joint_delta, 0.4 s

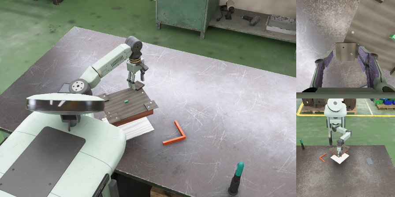R joints -43 103 79 69 78 105 80, 821 65 215, -2 -6 -100, -94 33 0, 72. Torso joints 617. Base. Camera -470 -560 1448, 67 29 -69, 39 -92 -1

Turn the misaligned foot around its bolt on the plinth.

R497494503508503493498500
